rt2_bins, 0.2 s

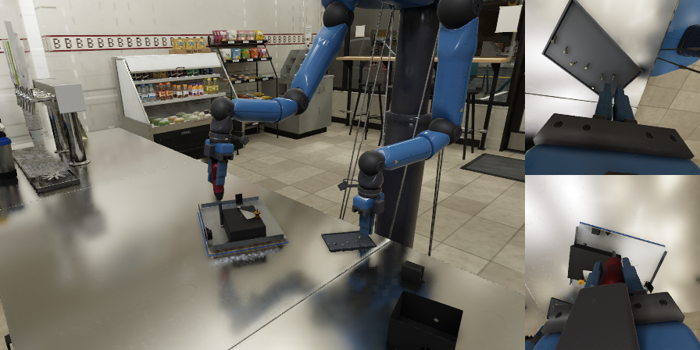R 668 -215 191, 19 0 -98, 0 -100 0, 36. L 367 155 40, 0 0 -100, -100 2 0, 10. Base. Camera 1241 693 597, -61 -72 -35, -76 65 -3

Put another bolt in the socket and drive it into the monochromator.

0 128 128 128 128 128 128 254 128 128 128 128 128 128 230 128 128 128
